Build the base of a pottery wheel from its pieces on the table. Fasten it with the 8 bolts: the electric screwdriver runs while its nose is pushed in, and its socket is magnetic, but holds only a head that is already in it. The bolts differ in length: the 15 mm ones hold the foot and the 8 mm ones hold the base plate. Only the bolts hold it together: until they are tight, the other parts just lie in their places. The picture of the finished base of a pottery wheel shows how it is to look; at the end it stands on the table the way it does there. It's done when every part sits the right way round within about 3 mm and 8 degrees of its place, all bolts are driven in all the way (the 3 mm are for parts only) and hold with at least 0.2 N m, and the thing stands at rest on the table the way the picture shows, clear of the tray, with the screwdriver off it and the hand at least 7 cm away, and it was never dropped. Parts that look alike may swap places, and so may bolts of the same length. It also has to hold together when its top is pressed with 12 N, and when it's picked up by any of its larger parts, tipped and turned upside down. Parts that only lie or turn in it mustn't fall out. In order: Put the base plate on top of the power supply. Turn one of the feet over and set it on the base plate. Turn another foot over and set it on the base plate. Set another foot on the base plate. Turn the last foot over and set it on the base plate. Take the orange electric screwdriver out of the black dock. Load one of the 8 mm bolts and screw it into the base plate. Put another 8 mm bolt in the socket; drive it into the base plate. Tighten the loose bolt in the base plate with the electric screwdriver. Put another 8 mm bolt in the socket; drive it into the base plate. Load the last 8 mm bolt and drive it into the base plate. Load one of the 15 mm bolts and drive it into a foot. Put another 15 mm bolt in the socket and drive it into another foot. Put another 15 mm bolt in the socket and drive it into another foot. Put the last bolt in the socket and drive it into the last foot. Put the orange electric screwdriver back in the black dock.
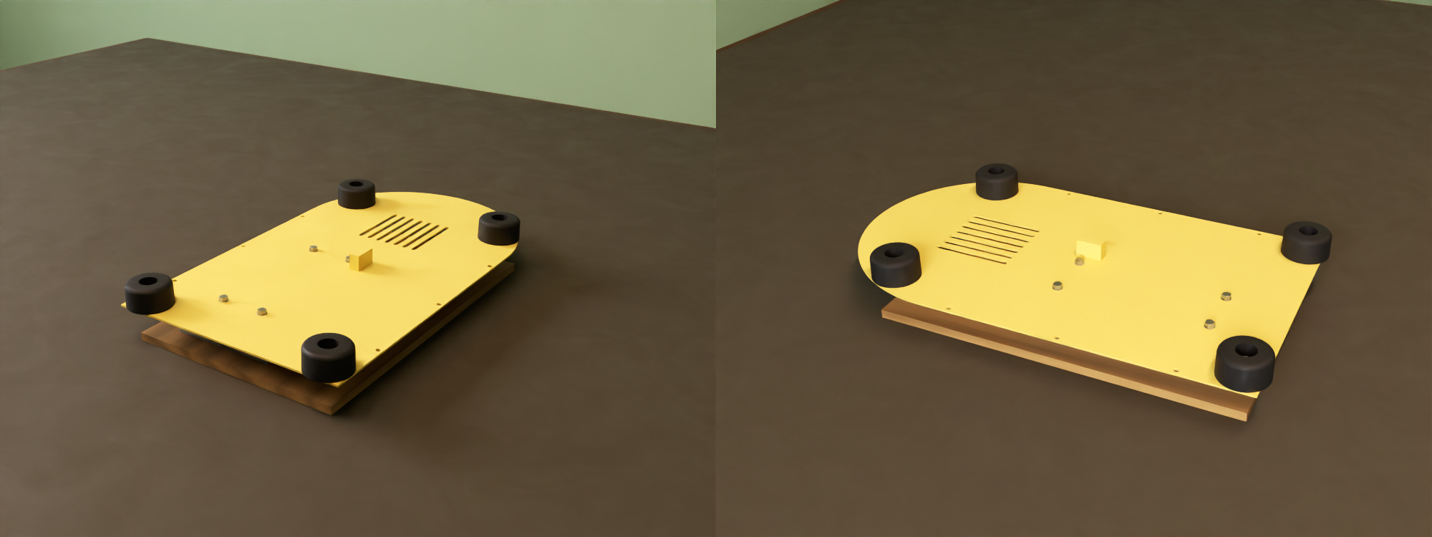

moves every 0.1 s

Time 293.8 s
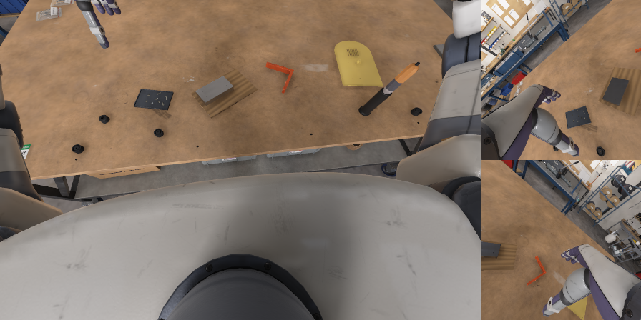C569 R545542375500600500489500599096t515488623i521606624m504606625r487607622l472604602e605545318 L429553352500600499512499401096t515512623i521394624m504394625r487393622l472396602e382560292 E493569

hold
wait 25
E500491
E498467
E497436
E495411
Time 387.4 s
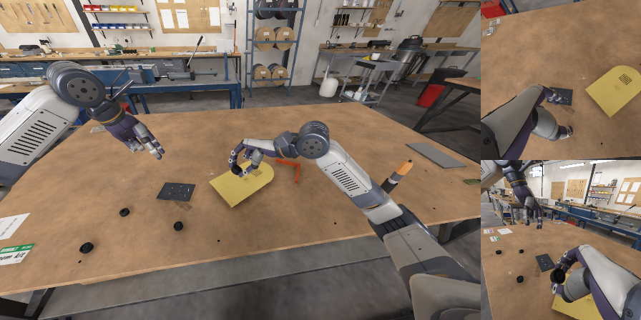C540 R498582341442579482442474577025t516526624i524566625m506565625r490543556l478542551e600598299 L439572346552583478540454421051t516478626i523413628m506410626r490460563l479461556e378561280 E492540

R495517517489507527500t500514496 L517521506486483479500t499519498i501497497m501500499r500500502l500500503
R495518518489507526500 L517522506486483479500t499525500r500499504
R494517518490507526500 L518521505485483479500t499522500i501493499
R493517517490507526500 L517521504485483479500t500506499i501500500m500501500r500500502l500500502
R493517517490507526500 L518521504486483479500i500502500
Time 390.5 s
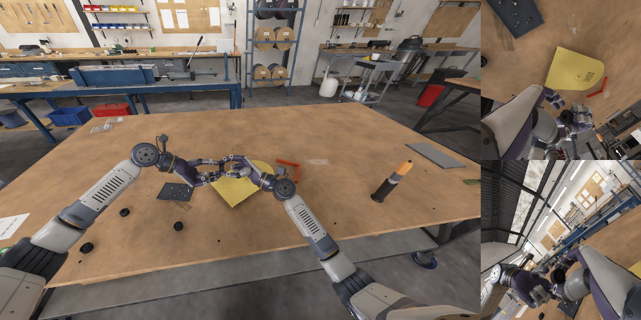C540 R485596356401501486486474596025t515526624i524566625m506565625r490543556l478542551e576630274 L479595355599499515500400492043t515481624i524423625m506423625r490460565l479461559e389594278 E492540

L508500501i500499500m500499500
Rt501514497 L505500501
hold
Lt500496500i500504500m500503500
Lt500494500i500505500m500505500
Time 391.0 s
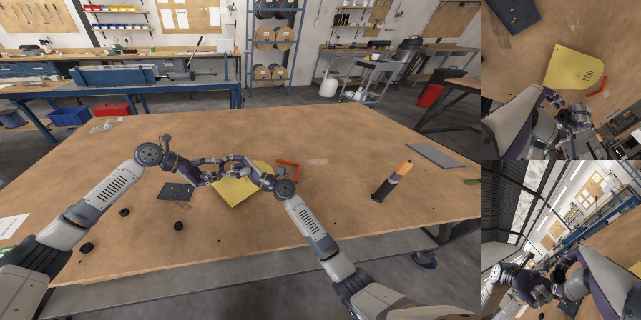C540 R485596356401501486486474596025t515526624i524566625m506565625r490543556l478542551e576630274 L481595355599499515501400492044t515483624i524424626m506423625r490460567l478461560e390594279 E492540

L500501500499500501500i500505500
Lt500495500i500505500m500505500
L501500500t500496500i500505500m500504500
Lt500496500i500505500m500505500
Lt500496500i500505500m500504500
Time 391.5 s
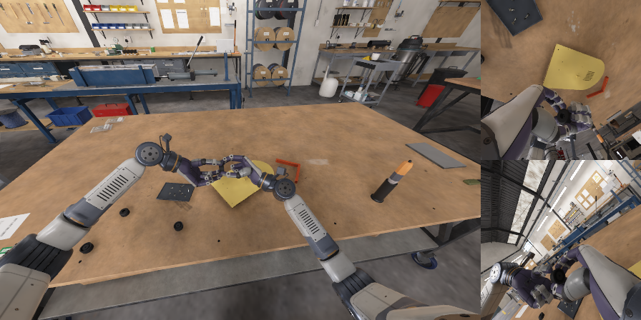C540 R485596356401501486486474596025t515526624i524566625m506565625r490543556l478542551e576630274 L481595355599500515501400493030t515476624i524432626m506431625r490460567l478461560e391594279 E492540

Lt500496500i500505500m500504500
Lt500501500i500501500m500504500
Lt500501500m500505500
Lt500495499i500504499m500501500r500500499
Lt501489498i499507499m500503499r500500497l501500498
Lt501484496i499509498m500505497l501500497
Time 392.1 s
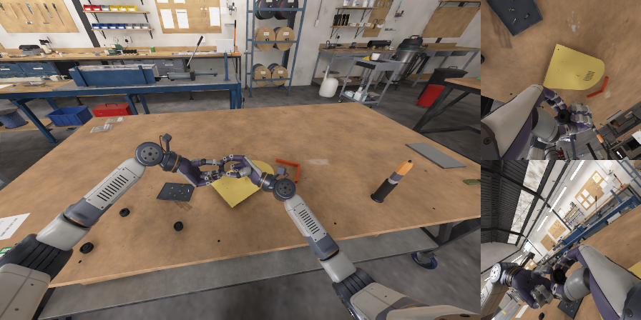C540 R485595356401501486486474596025t516526624i524566625m506565625r490543556l478542551e576630274 L481595355599500515501400493026t515475624i524433626m506434626r490460565l479461560e391594279 E492540

Rm501494498 Lt501484496m500506497r500500497
Li499510497m500507497r500500497l501500497
Rm500494498
Lr500500497l500500498
Lr500500497l500500498
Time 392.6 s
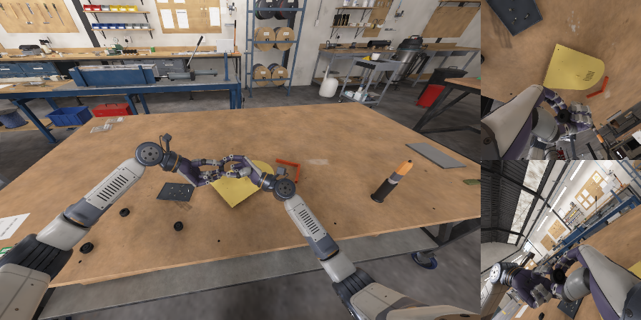C540 R485596356401501486486474596025t515526624i524566625m506565625r490543556l478542551e576630274 L481595355599500515501400493025t515474624i525434626m506434625r491460561l479461555e391594279 E492540

Ll500500498
Lr499499497l500499498
Ll500499498
Rt501513497
Rt501509498i499495499m500496499 Lr500499499l500499499
Rt500503500i500498500m500499500 Lt502485496l500499499
Rt500499500i500501500m500501500 Lr500499499
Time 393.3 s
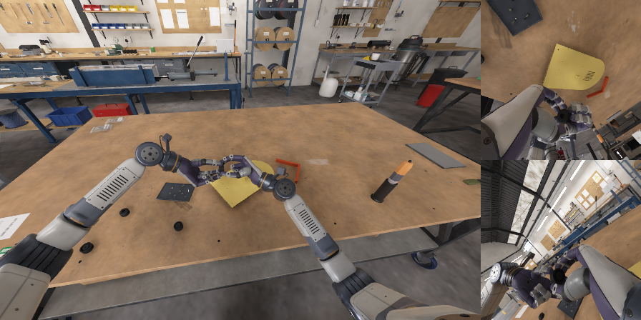C540 R485596356401501486486474596026t515525625i524567626m506566626r490543556l478542551e576630274 L481595355599500515501400493025t515474624i525434626m506434625r490459557l478459552e391594279 E492540

Rt500497500i500503500m500503500 Lr500499499l500499499
Rt500495500i500505500m500505500
Rt500493500i500508500m500509500r500498503l501498502 Lr500498499
Rt500496500i500505500m500506500r500497504l500499503 Lm500506498
Rr500498507l500499504 Lt503485496
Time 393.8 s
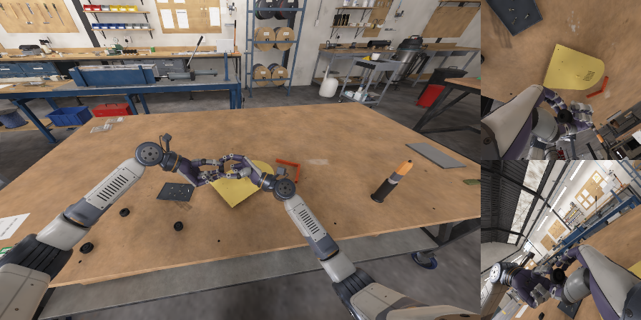C540 R485596356401501486486474596041t515518625i524574625m506575626r490541559l478541553e576630274 L481595355599500515501400493025t515474624i525434626m506434625r490457556l478458551e391594279 E492540

R501500501t500497500i499504500m500504500l500499503
R505500501r500500504l501497504 L499500500
R511500502i500503500r500500502l501498503 L497500500
R519500503500500499500r500500502l500500504 L493500499
R526500504500500497500r500500502l500500502 L487500498501501500500
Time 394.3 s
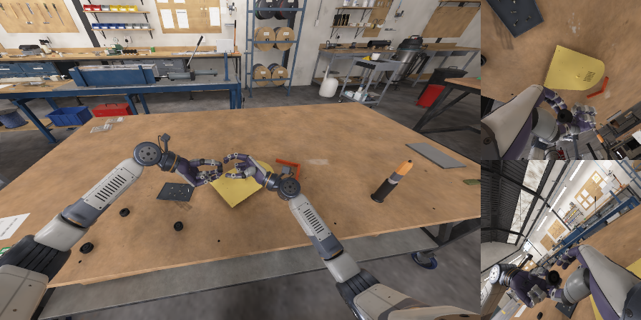C540 R490596357401502486486474596047t515516625i524578625m506578626r490540565l479539559e578629273 L479595355599500515501400492025t516474624i525434626m506435625r490457556l478458551e390594279 E492540

R533501504501500492500l500500501 L479499497502503503500
R537502504502500486500 L472498498504505506500
R539503503502501480500 L468497498507508511500
R540504503503501475500 L466497499509511515500
R539505502503501472500 L470497501511514518500t501485496
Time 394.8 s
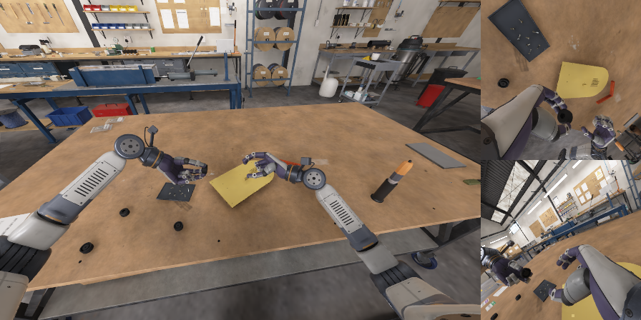C540 R509598359406532488480476595047t515516625i524578625m506578626r490540566l479539559e598619275 L465595353599516503516403481025t516474624i525434626m506435625r490457556l478458551e384589276 E492540

R539505503503501471500 L474498503513516520500i498510497
R538506502503501471500 L482501506513517520500
R538505502503501470500 L487504508513516521500
R538506502503501470500 L493506510513516521500t502484496
R538506502503501470500 L495508510513516521500
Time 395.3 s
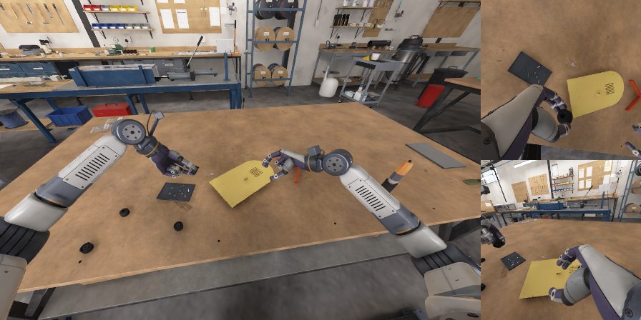C540 R527602360430571492472483594047t515516625i524578625m506578626r490540566l479539559e615601279 L457597356587547485536418455025t515474624i524434626m506435625r490457556l478458551e385580282 E492540

R538507503503501470500 L497509511513516521500
R537507503503501470500 L499510511514516521500
R536507503503501471500 L501511512514516521500
R536507502503501471500 L503511512514516521500e509489512
R532507502503501474500 L505512513513516521500
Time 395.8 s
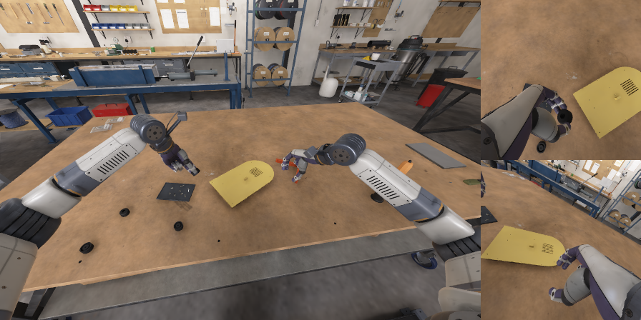C540 R550607362478598498468495595047t515516625i524578625m506578626r490540566l479539559e622588282 L455604362555581479544450425025t515474624i524434626m506435625r490457556l478458551e390575288 E492540

R527507502503501477500 L506513513513516521500
R520506501502501483500 L511516515514516521500
R514504501501500489500 L515519516514516520500
R507501501500500494500 L521522518513516520500
L524525519513515519500
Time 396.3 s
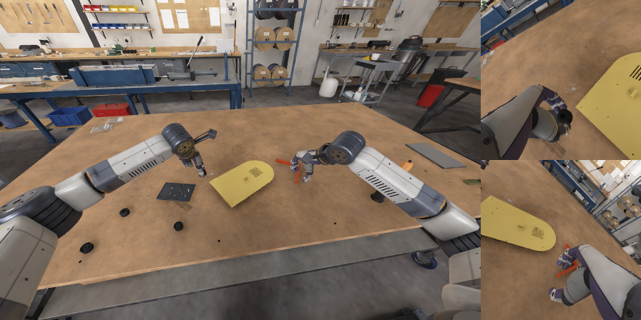C540 R558609362500600501468500595047t515516625i524578625m506578626r490540566l479539559e623585283 L461614370518598489531484406025t515474624i524434626m506435625r490457556l478458551e397573295 E492540

L524526518511512517500
L520524515509509513500
L513518510506506508500
L507513505503504504500e507501503
L503507502
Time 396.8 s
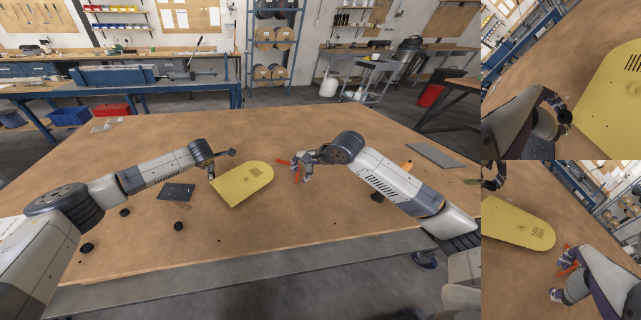C540 R558609362500600500468500595047t515516625i524578625m506578626r490540566l479539559e623585283 L468624376500600498520498402025t515474624i524434626m506435625r490457556l478458551e407576300 E492540

Lm500505499
hold
hold
hold
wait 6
L500501500
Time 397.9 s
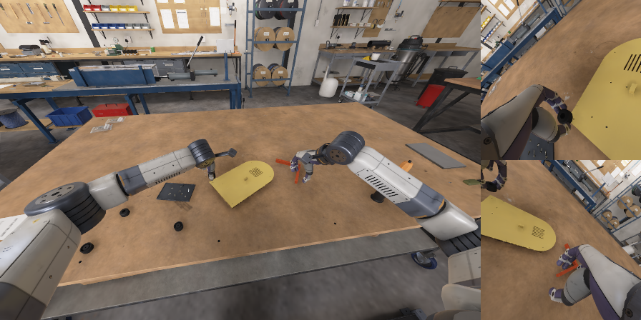C540 R558610362500600500468500595047t515516625i524578625m506578626r490540566l479539559e623585283 L468624376500600499520499402025t515474624i524434626m506435625r490457556l478458551e407575300 E492540

L500504500
L500509501
L500515501
L500519501
L500519501
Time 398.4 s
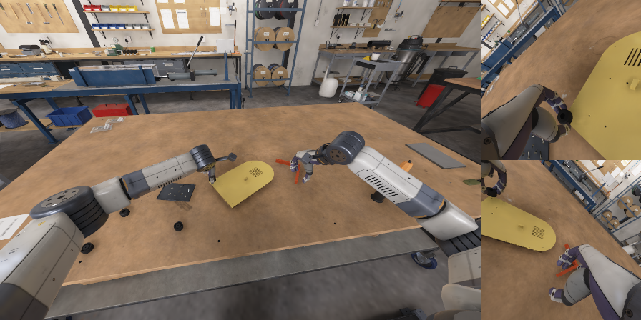C540 R558610362500600500468500595047t515516625i524578625m506578626r490540566l479539559e623585283 L468631377500600498520498402025t515474624i524434626m506435625r490457556l478458551e408578299 E492540

L500514501
L500509500
L500505500
L500502500
hold
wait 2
